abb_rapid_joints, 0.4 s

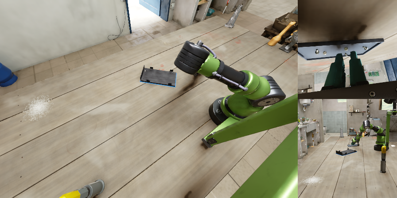R joints -54 67 -69 140 -23 -27 111, 354 -177 31, 44 -63 -64, 82 57 0, 14. Camera 37 463 531, 43 -28 -85, -55 -84 0
MoveAbsJ [-54.5,66.7,-69.2,140.0,-23.1,-26.5,111.0], vmax, fine, tool0;
g_MoveTo 14.1;

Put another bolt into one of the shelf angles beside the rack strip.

MoveAbsJ [-57.6,77.4,-67.9,141.7,-10.4,-33.9,111.8], vmax, fine, tool0;
